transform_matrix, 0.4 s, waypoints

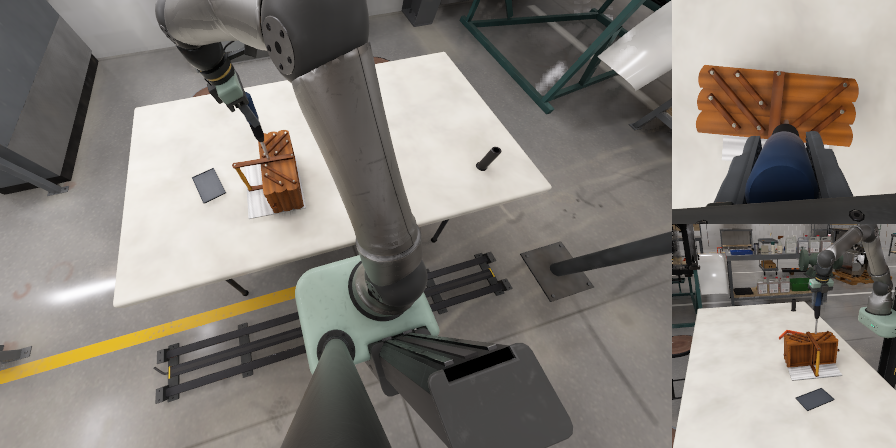R 544 209 356, 2 -23 -97, -99 -11 0, 34. Base. Camera -10 134 793, 39 -11 -91, -28 -96 0
matrix: 0.111 -0.994 0.024 0.544 -0.966 -0.114 -0.232 0.209 0.234 0.003 -0.972 0.356; gripper: 0.034
base: 0.000 0.000 0.000

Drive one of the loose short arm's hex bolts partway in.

matrix: 0.112 -0.994 0.022 0.520 -0.966 -0.114 -0.232 0.227 0.233 0.005 -0.973 0.356; gripper: 0.024
